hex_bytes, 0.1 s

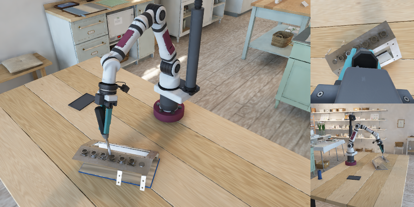R -194 617 687, -15 92 -37, -65 19 74, 28. Camera 850, 0 59 81, 100 0 0

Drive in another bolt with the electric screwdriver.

7FF7E77FE7E17F27F8FFF
